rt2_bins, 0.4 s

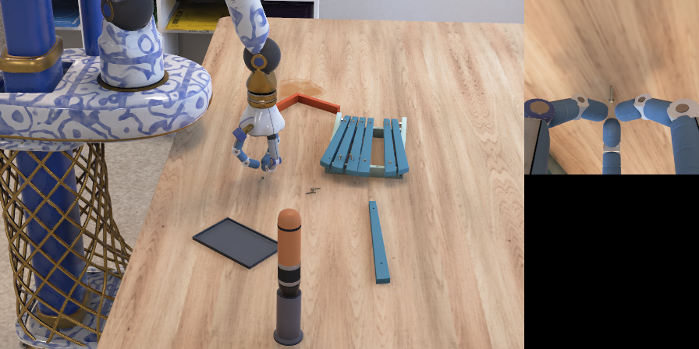R 362 -175 29, 0 0 -100, -56 83 0, 9, tips 0 -13 132, 11 6 133, -10 6 132. Base. Camera 477 -1792 903, -6 87 -48, 100 7 0

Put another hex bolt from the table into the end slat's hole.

0 128 128 113 128 128 126 238 128 128 128 128 128 128 128 128 128 128 128 128
